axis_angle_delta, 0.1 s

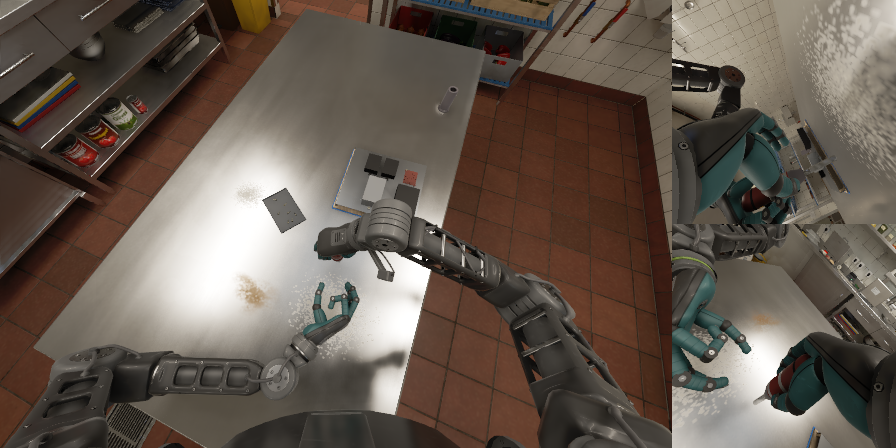R 361 -5 903, 6 -8 -99, 6 100 -8, 27, tips 15 25 124, 24 66 125, 6 67 125, -10 43 56. L 281 1 864, 98 -5 -21, 5 100 0, 52, tips 15 -13 124, 23 -80 125, 6 -80 125, -10 -40 66. Base. Head -1 68. Camera 217 -1 1465, 37 -1 -93, -2 -100 0

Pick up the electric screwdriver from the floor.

right position: 0.8 -0.3 2.2; rotation: 0.41 0.91 0.01 3.9; gripper: 1.2; thumb: 0.3 3.0 -1.1; index: -0.2 -1.5 -0.4; middle: 0.0 -1.4 -0.6; ring: 0.0 0.0 0.0
left position: 0.1 0.0 0.0; gripper: 5.2; thumb: 0.0 0.0 0.0; index: 0.0 0.0 0.0; middle: 0.0 0.0 0.0; ring: 0.0 0.0 0.0
head: 0.1 0.0
